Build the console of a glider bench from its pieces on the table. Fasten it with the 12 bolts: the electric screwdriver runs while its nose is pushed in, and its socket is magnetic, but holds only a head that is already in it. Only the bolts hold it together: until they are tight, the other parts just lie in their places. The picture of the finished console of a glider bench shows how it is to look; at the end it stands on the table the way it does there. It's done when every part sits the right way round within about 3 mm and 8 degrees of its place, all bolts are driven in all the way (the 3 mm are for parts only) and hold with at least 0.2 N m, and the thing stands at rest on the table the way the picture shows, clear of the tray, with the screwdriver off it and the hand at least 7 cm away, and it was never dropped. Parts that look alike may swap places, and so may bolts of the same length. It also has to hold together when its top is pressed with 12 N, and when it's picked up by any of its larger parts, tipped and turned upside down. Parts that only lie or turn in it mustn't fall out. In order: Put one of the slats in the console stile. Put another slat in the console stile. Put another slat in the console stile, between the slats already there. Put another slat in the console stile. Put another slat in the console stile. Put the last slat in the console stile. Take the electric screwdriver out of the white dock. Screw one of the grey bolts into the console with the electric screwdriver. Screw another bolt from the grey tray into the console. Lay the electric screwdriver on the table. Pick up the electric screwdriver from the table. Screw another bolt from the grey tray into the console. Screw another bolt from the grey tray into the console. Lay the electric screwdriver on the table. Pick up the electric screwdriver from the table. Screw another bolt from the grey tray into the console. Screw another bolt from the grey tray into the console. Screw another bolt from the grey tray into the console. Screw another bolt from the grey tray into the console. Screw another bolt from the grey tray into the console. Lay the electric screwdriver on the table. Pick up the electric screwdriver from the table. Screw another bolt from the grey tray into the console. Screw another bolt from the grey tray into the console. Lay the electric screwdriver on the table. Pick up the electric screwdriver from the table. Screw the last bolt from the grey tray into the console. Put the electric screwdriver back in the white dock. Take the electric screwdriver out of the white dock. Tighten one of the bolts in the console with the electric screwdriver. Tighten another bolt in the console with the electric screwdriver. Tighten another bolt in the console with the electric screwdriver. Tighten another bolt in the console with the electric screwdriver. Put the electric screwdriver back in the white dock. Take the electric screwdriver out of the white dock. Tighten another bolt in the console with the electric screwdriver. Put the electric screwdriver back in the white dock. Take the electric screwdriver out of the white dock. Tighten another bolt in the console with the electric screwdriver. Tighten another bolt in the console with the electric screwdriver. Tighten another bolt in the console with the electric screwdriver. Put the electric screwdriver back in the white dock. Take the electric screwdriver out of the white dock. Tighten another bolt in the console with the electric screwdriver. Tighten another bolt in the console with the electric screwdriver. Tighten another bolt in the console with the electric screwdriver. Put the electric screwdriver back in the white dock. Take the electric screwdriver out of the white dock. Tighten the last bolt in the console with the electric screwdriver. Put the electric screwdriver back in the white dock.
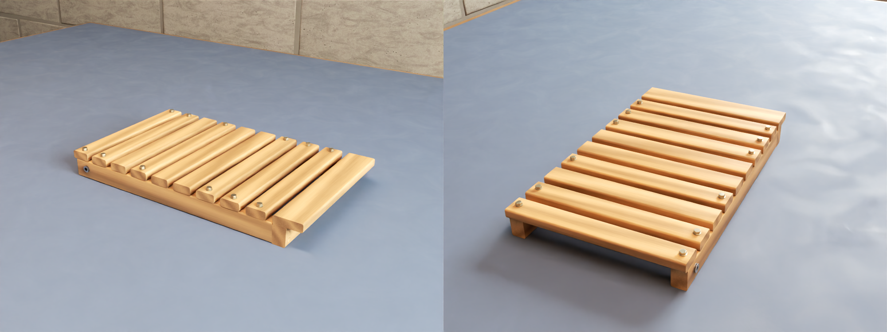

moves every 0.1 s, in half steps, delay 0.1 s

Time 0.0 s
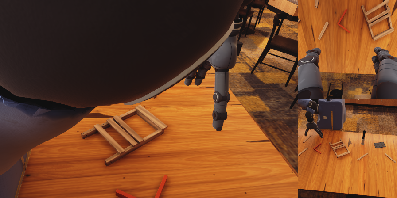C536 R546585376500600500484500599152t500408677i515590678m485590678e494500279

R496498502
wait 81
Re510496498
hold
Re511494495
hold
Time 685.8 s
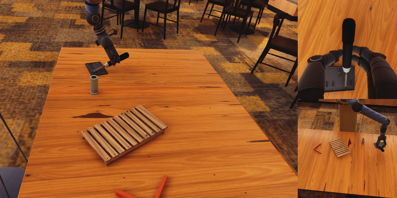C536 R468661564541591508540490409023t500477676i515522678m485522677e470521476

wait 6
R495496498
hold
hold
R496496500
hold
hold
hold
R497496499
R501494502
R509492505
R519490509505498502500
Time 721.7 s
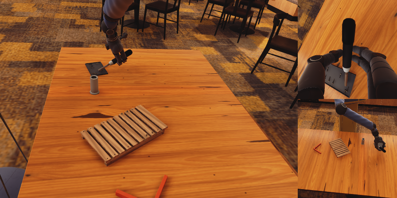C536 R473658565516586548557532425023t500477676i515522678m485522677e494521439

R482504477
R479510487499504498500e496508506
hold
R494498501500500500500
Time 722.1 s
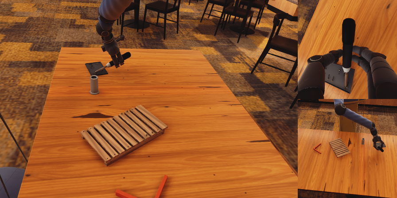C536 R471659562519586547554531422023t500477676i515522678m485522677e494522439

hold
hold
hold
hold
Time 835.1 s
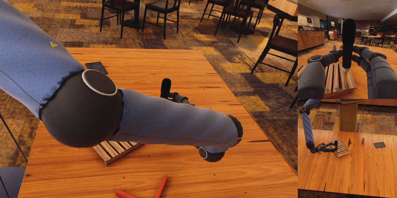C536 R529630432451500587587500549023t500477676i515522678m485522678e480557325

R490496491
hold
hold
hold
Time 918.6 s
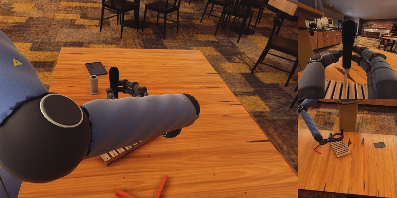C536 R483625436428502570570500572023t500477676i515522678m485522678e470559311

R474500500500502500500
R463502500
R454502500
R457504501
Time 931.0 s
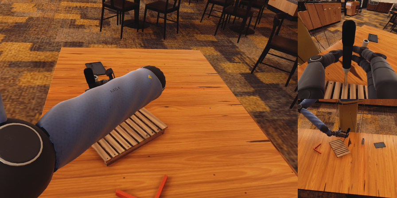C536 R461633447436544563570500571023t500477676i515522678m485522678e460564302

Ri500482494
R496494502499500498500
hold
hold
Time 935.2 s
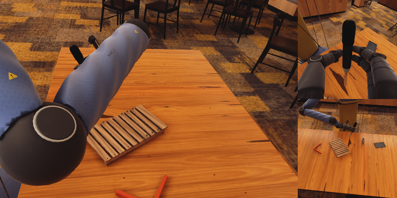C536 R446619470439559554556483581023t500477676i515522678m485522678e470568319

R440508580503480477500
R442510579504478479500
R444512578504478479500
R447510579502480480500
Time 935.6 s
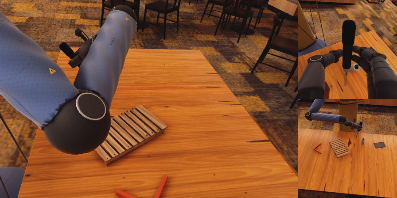C536 R435622485441566546540474588023t500477676i515522678m485522678e474574336

R446510577502480480500
R447510575502478480500
R450510571501478482500e528490607
R452510571502480484500e536468604
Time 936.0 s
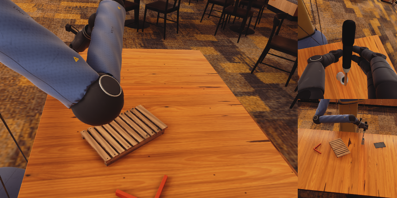C536 R424625502444574538521468592023t500477676i515522678m485522678e479580361

R454510570502480484500e534464605
R451508569502478484500e532456610
R452508571500478485500e534440616
R452508571501478487500e520446620
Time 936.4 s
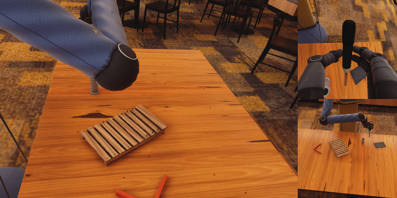C536 R413629519448580529499466594023t500477676i515522678m485522678e488569393

R452508571501478487500
R451512569501478487500e497464616
R454524565501478487500e497454614
R463546555500482489500
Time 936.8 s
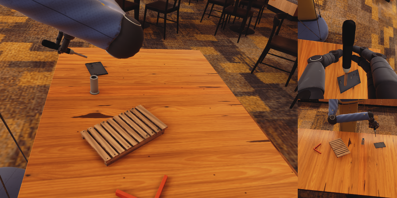C536 R403634534451585520479467592023t500477676i515522678m485522678e487560419

R470570541499488494500
R479582528500492496500
R487580521502494495500e474528526
R497560514501496497500
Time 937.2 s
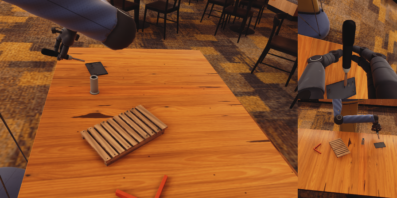C536 R398651542453587516471468590023t500477676i515522678m485522678e481566430

R506538508
R504518505
hold
Rm500482494
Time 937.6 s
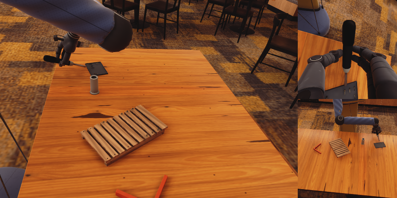C536 R399657543453587515470468590023t500477676i515522678m485522678e479568431

hold
hold
Ri500482493
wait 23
R500496500
R510498504
R521500508
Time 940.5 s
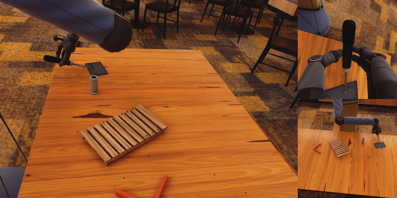C536 R399657543453587516470468590023t500477676i515522678m485522678e479568431

R524504511
R520508511
R511504506
hold
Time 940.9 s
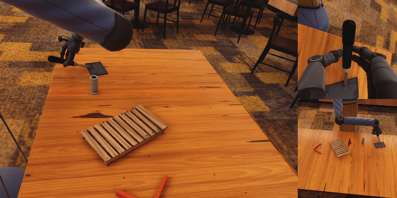C536 R404659545453587515470468590023t500477676i515522678m485522678e480567431

hold
hold
R498498501
hold
R501498502
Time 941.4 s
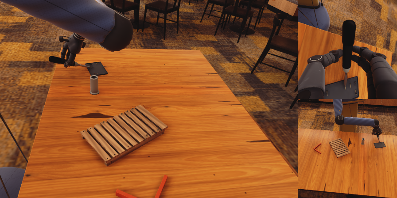C536 R405659545453587516470468590023t500477676i515522678m485522678e480567431

R509496505m500482493
R514496507
R517498510
R517498510
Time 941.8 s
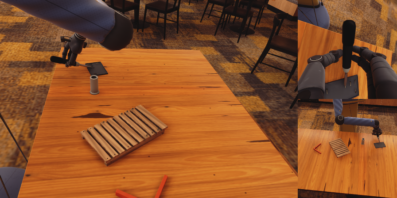C536 R407659546453587516470468590023t500477676i515522678m485522678e480566432

R517496510
R517496510
R517496510
R519496509
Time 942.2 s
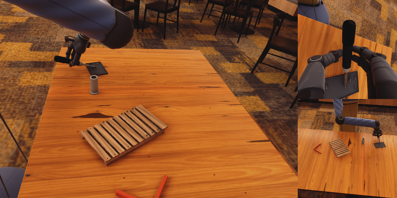C536 R412659548453587516470468590023t500477676i515522678m485522678e480565433

R519496509
R517496510
R517496510
hold
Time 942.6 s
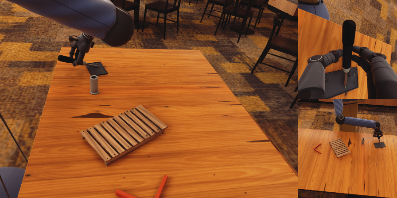C536 R415659550453587516470468590023t500477676i515522678m485522678e480564434

R490492496
R473488488e503496497
R470486487
R476486490
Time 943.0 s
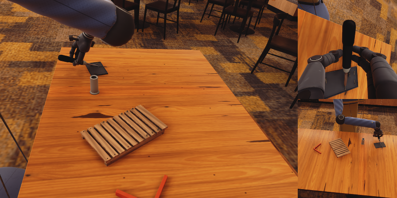C536 R414658549453587516470468590023t500477676i515522678m485522678e481563433

R487492495
hold
hold
R498496501
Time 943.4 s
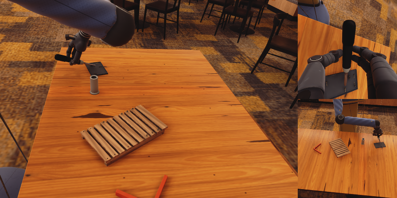C536 R412657548453587516470468590023t500477676i515522678m485522678e481563433

hold
hold
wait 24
R504498505
R515504509
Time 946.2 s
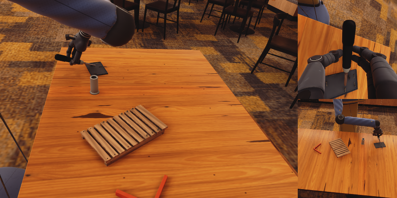C536 R412657548453587516470468590023t500477676i515522678m485522678e481563433

R517506510
R517508508
R509506505
hold
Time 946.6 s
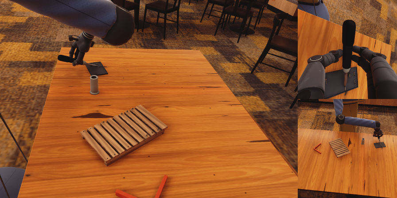C536 R416659550453587515470468590023t500477676i515522678m485522678e480563434

R498496501
hold
hold
hold
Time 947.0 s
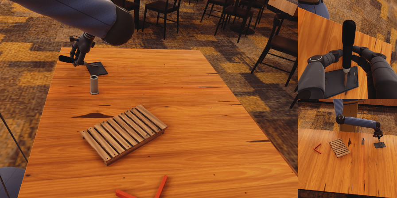C536 R416659550453587516470468590023t500477676i515522678m485522678e480563434

hold
R503496501
R506496504
R507496506
R504498505
R503500503
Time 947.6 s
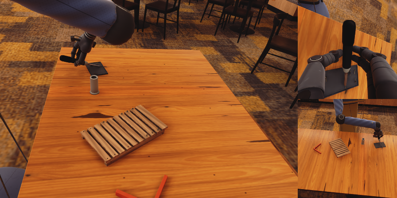C536 R417659551453587516470468590023t500477676i515522678m485522678e480563435

R501502502
R499500503
hold
hold
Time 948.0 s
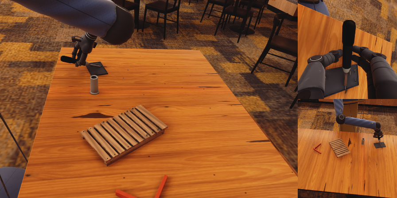C536 R418660551453587516470468590023t500477676i515522678m485522678e480563435

R500496500
hold
hold
hold
hold
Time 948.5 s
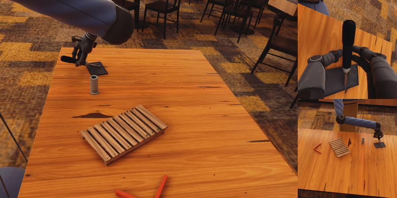C536 R418660551453587516470468590023t500477676i515522678m485522678e480563435

hold
hold
R501498502
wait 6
R495496498
R490494496
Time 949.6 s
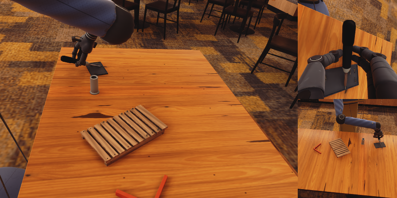C536 R418660551453587516470468590023t500477676i515522678m485522678e480563435

R478492490505502502500
R470490487510504504500
R474490485511506506500
R481490491511504506500
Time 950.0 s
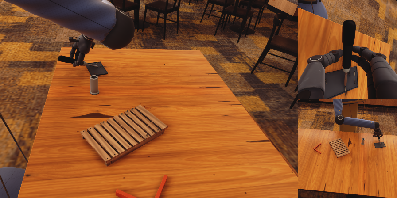C536 R415659550452586520472464589023t500477676i515522678m485522678e481566430

R491494495509502505500
hold
hold
hold
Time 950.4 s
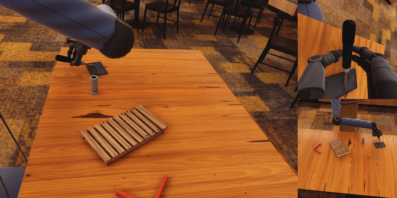C536 R412658549450583526475458587023t500477676i515522678m485522678e481569423

R497496499
hold
hold
hold
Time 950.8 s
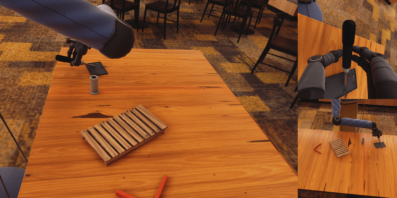C536 R412658548450583526475458587023t500477676i515522678m485522678e481569423

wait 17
R500496500
R509494505
R517494510
R518500512
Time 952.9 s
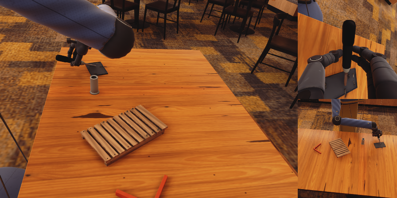C536 R414658549450583526475458587023t500477676i515522678m485522678e481568424

R515506509
R509504505
R503498501499502498500
hold
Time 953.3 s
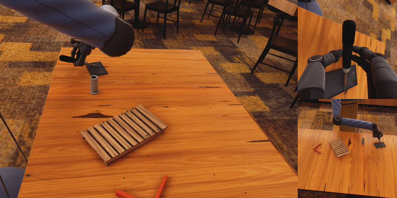C536 R417659551450583525475458587023t500477676i515522678m485522678e481568425

hold
hold
hold
R498498501
R502498504
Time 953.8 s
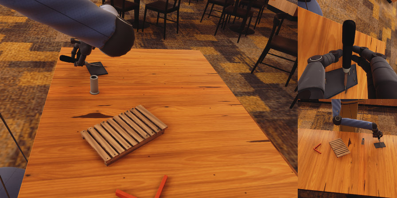C536 R417659551450583526476459588023t500477676i515522678m485522678e481568425

R502500504
R502502504
R501502502
R501500502
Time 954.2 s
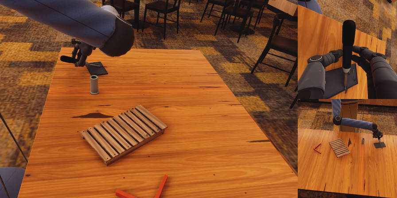C536 R418660551450583526476459588023t500477676i515522678m485522678e481568425

hold
R500496500
hold
hold
hold
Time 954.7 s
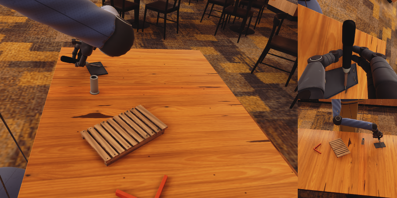C536 R418660551450583526476458588023t500477676i515522678m485522678e481568425

hold
hold
R493496499
R487494495e503498497
R477492488505502502500
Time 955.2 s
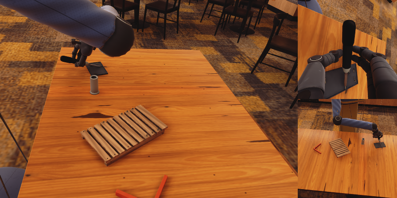C536 R417660551450583526476459588023t500477676i515522678m485522678e481569425

R471490484511504506500
R474490485512506508500
R483490490511506506500
R492494497508502503500
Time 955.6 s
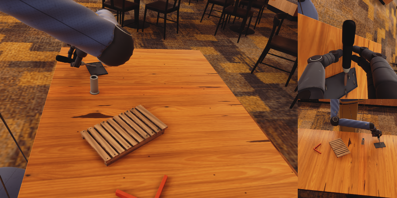C536 R412658548448579534481451585023t500477676i515522678m485522678e481574415

hold
hold
hold
hold
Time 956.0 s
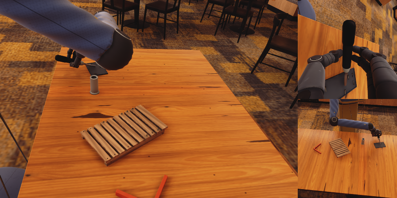C536 R412658548448578535481449584023t500477676i515522678m485522678e481574414

hold
hold
R497496499
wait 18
R501496502
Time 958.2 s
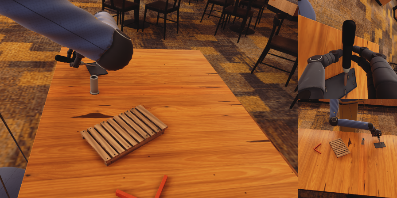C536 R412658548448578535481449584023t500477676i515522678m485522678e481574414

R511494506
R520494511
R520502511
R515506509
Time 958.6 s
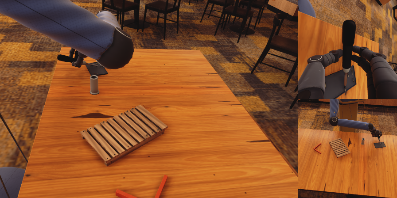C536 R415658550448578535481449584023t500477676i515522678m485522678e481573415

R509504505
R501498502502502499500
hold
R497496499500500500500
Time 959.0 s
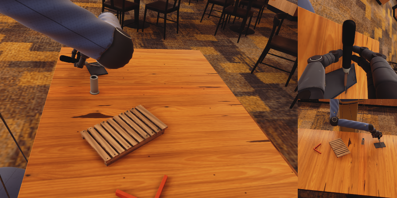C536 R417659550448577536482449584023t500477676i515522678m485522678e481573415

hold
hold
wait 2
R498496501
R502498504
